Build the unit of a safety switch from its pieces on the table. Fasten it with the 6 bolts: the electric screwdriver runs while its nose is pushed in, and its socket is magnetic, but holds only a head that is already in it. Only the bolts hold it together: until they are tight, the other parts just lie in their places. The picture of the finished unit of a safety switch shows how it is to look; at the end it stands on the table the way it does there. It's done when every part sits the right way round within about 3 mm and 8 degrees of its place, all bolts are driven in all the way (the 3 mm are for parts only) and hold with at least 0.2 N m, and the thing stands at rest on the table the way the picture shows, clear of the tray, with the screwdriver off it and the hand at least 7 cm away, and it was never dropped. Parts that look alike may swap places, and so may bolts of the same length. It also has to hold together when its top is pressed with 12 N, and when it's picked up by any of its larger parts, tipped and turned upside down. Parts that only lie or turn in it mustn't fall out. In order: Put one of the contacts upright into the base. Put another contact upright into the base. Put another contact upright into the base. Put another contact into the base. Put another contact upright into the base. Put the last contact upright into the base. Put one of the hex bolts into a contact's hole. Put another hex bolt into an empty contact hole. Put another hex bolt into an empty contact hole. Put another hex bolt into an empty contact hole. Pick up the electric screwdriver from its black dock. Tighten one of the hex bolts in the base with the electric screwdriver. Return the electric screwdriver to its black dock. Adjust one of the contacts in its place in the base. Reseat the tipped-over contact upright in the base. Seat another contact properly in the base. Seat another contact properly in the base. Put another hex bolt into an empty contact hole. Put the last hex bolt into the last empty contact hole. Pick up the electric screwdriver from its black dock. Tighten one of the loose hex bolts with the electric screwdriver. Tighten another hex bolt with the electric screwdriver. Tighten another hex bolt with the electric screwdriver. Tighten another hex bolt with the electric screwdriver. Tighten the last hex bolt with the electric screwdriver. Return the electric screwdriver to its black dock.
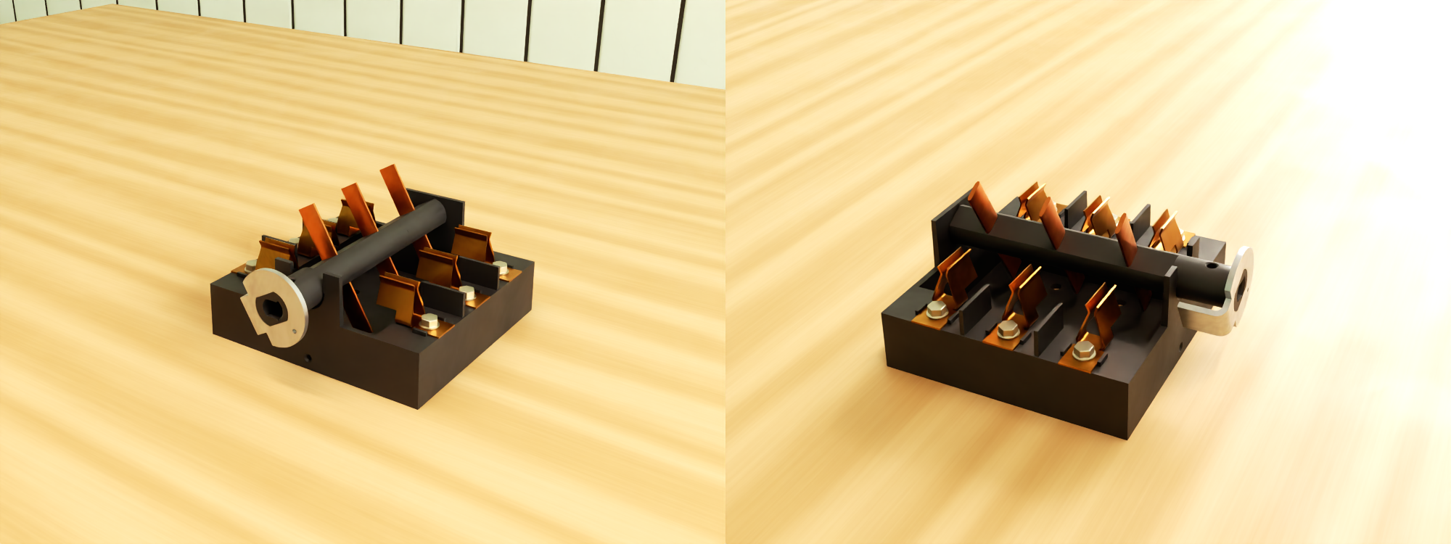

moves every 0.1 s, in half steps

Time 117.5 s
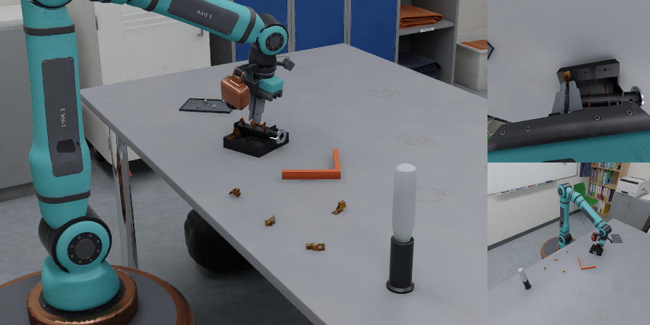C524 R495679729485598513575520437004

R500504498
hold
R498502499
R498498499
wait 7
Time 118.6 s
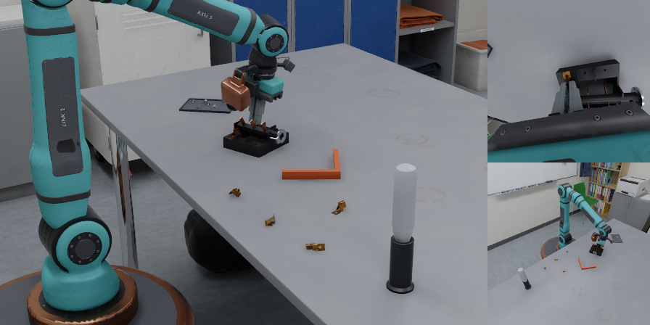C524 R495680728485598513575520437004

R500498500
hold
R501500498500500498500
R500500498497500497500
R500500498494500491500
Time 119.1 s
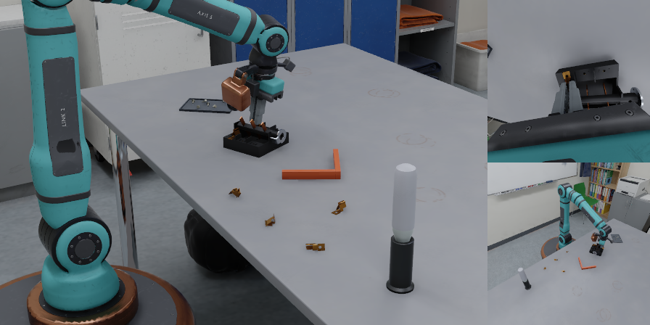C524 R495680728485598512575519437004

R498500499488500484500
R496502501486500483500
R496502501486500483500
R496502501488500486500
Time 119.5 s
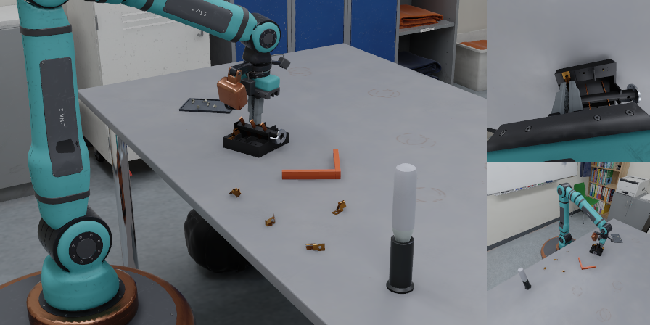C524 R495680728494600505577508436004

R496500501491500488500
hold
hold
hold
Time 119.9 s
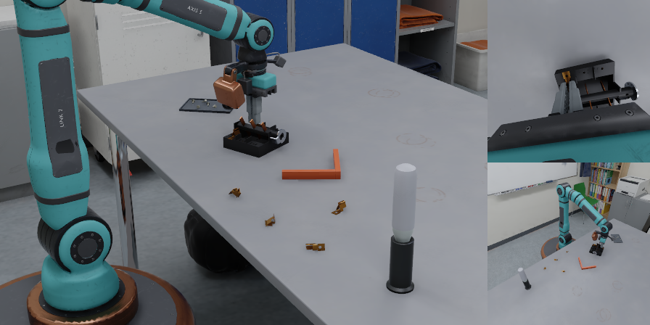C524 R495680729499600501577501436004

hold
hold
hold
hold
hold
hold
hold
hold
hold
hold
hold
hold
hold
hold
hold
hold
hold
hold
hold
hold
hold
hold
hold
hold
R498500499
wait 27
R498500499500500500514
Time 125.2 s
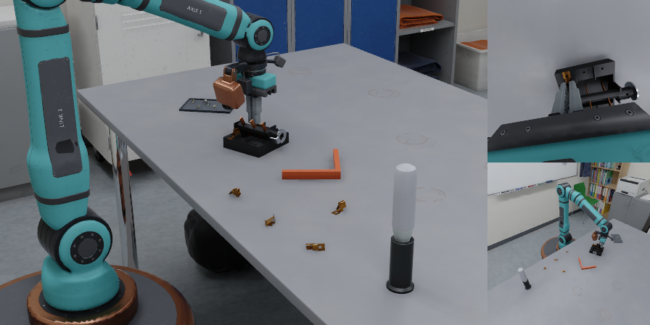C524 R495680729499600501577501436005

R498500499500500500506
hold
hold
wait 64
R498492499
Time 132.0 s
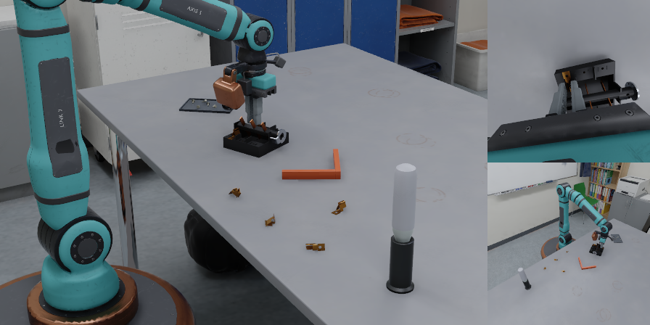C524 R495680729499600501577501436010

R498486499
R497472497
R498454492
R495440481500500500504
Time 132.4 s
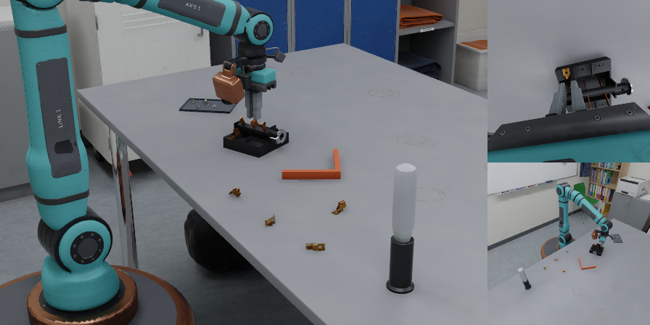C524 R495675728499600501577501436010

R493434463501500498500
R489444439503500497508
R485462415505500495500
R485482397505500495506
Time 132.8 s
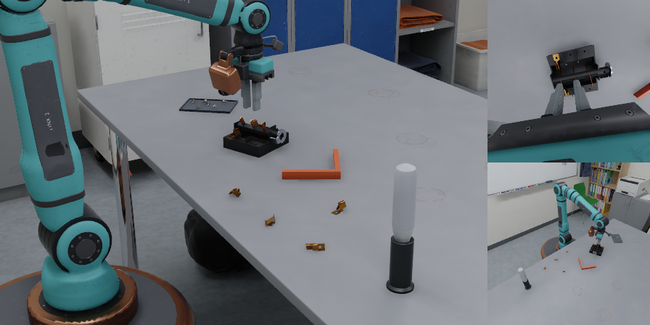C524 R493667717501600503577501436026

R484498384505500495500
R485504380505500495506
R483506379505500495500
R483506379505500495506
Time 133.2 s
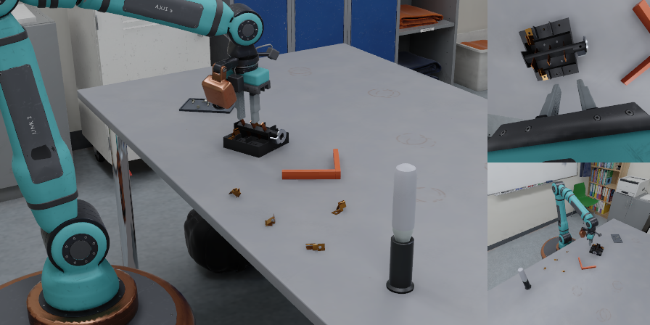C524 R491667697504600507577502436038

R483506379505500495500
R481508379505500495506
R481510381504500493500
R481510381504500493506
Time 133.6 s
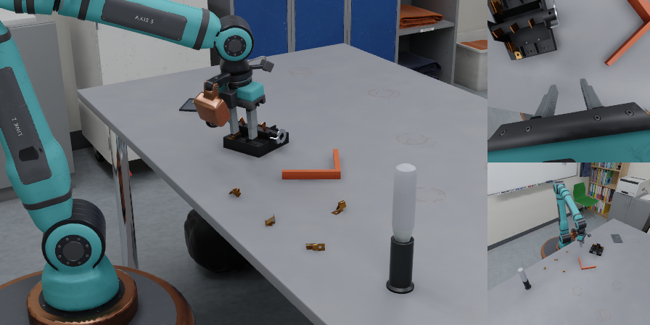C524 R488669677508599512577501437050

R479510380505500495500
R479510380505500495505
R481516381505500495500
R486522390503500495504
